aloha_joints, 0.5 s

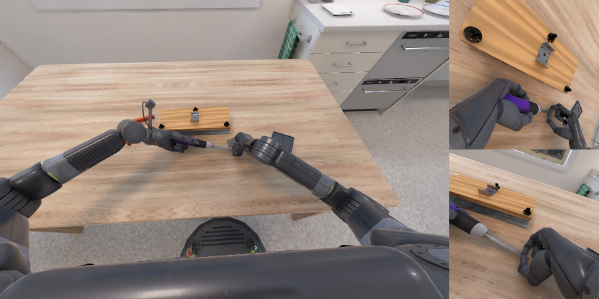R joints 30 32 -50 118 15 -71 71, 449 -64 -2, 5 38 -93, 100 -9 1, 0, tips 18 39 106, 20 51 108, 7 45 65, -10 42 58, -22 41 53. L joints 53 52 -66 103 91 -47 96, 460 90 51, -17 -95 -26, -54 -13 83, 23, tips 16 -28 124, 23 -66 125, 6 -66 124, -10 -43 56, -22 -42 51. Torso joints 239. Base. Head -3 53. Camera 110 -4 552, 53 -4 -85, -6 -100 1
[0.929, 0.908, -1.152, 1.789, 1.586, -0.815, 1.676, 0.24, 0.016, -0.028, 0.124, 0.023, -0.066, 0.125, 0.006, -0.066, 0.124, -0.010, -0.043, 0.056, -0.022, -0.042, 0.051, 0.525, 0.566, -0.865, 2.061, 0.269, -1.243, 1.248, 0.00, 0.018, 0.039, 0.106, 0.020, 0.051, 0.108, 0.007, 0.045, 0.065, -0.010, 0.042, 0.058, -0.022, 0.041, 0.053, 0.239, 0.000, 0.000, 0.000, -0.059, 0.922]

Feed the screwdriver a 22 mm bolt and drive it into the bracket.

[0.937, 0.899, -1.148, 1.788, 1.581, -0.847, 1.715, 0.09, 0.018, -0.049, 0.117, 0.022, -0.055, 0.122, 0.006, -0.057, 0.120, -0.010, -0.043, 0.056, -0.021, -0.042, 0.052, 0.524, 0.561, -0.868, 2.059, 0.262, -1.245, 1.249, 0.00, 0.017, 0.042, 0.104, 0.020, 0.048, 0.106, 0.007, 0.045, 0.065, -0.010, 0.043, 0.058, -0.021, 0.041, 0.053, 0.239, 0.000, 0.000, 0.000, -0.059, 0.922]
